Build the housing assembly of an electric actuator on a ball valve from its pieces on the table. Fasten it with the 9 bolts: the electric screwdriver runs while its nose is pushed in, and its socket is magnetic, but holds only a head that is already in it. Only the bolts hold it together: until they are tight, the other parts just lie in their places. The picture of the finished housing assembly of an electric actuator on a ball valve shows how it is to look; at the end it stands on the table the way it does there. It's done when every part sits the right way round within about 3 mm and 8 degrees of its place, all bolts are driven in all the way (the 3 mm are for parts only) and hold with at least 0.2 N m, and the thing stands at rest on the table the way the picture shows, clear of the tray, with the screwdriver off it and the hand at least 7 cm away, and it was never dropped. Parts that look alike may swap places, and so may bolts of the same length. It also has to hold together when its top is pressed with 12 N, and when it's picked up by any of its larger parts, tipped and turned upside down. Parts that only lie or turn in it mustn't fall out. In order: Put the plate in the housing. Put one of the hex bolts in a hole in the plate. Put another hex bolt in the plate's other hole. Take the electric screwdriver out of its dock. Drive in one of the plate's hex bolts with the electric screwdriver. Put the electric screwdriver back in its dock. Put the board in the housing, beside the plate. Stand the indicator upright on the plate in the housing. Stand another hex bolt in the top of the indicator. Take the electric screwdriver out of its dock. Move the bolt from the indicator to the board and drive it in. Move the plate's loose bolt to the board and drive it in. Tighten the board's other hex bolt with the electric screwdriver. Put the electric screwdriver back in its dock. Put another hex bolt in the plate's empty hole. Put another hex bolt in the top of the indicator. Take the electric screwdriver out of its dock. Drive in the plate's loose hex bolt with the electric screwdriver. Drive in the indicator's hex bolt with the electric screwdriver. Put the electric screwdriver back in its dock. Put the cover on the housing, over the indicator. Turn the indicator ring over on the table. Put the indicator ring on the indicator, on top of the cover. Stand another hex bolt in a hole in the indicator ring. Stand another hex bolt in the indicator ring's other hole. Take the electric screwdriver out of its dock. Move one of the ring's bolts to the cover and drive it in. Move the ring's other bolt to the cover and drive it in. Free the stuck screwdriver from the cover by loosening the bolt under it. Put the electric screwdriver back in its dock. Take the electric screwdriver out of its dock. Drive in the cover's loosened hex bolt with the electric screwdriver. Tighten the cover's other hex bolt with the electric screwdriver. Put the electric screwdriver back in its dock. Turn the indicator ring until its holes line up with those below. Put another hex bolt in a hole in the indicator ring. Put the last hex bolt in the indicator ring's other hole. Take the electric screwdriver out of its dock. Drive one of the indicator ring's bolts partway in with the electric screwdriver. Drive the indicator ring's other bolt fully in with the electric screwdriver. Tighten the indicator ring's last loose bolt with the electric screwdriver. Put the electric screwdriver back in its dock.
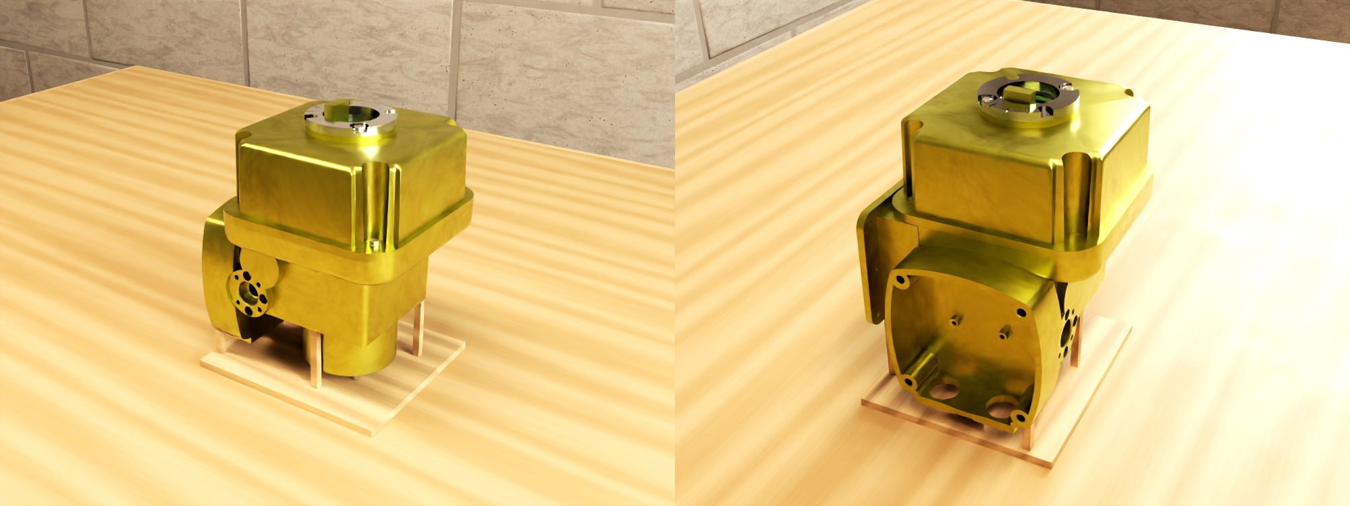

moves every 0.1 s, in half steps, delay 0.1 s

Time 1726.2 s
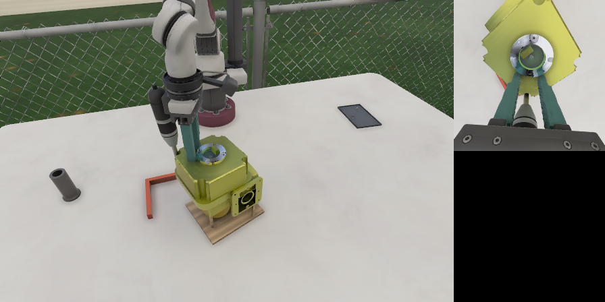C541 R479592354499600501482500402028

hold
hold
hold
hold
hold
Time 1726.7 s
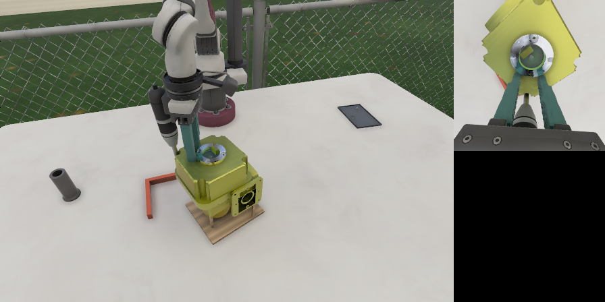C541 R479592354499600501482500402028

hold
hold
hold
hold
hold
